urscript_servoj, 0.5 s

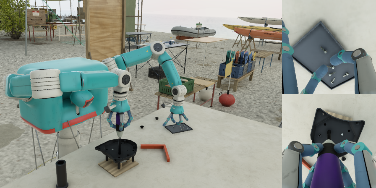R joints 105 35 -80 97 -75 84 119, 419 -32 212, 1 1 -100, -80 60 0, 28, tips 0 -22 120, 20 0 119, 0 19 119, -21 0 120. L joints 109 82 -147 99 -65 40 172, 401 505 29, 0 -2 -100, -93 36 0, 11, tips 0 12 111, 90 0 114, 0 -12 111, -95 0 110. Torso joints 377. Base. Camera 1049 -732 675, -57 76 -32, 79 61 5
servoj([1.8319, 0.6111, -1.3958, 1.6886, -1.3080, 1.4707, 2.0843]) # right
rq_move(198) # right
set_thumb([0.000, -0.022, 0.120]) # right
set_index([0.020, 0.000, 0.119]) # right
set_middle([0.000, 0.019, 0.119]) # right
set_ring([-0.021, 0.000, 0.120]) # right
servoj([1.8946, 1.4287, -2.5640, 1.7245, -1.1299, 0.7012, 2.9990]) # left
rq_move(233) # left
set_thumb([0.000, 0.012, 0.111]) # left
set_index([0.090, 0.000, 0.114]) # left
set_middle([0.000, -0.012, 0.111]) # left
set_ring([-0.095, 0.000, 0.110]) # left
set_torso([0.377])
set_base([0.000, 0.000, 0.0000])

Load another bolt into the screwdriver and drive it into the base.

servoj([1.8283, 0.6114, -1.3983, 1.6888, -1.3083, 1.4700, 2.0828]) # right
rq_move(228) # right
set_thumb([0.000, 0.002, 0.106]) # right
set_index([-0.014, -0.002, 0.095]) # right
set_middle([-0.003, -0.013, 0.095]) # right
set_ring([0.015, -0.002, 0.092]) # right
servoj([1.8651, 1.4351, -2.5242, 1.7682, -1.2250, 0.6962, 2.9819]) # left
rq_move(234) # left
set_index([0.093, 0.000, 0.111]) # left
set_ring([-0.097, 0.000, 0.108]) # left
set_torso([0.376])
set_base([0.000, 0.000, -0.0001])
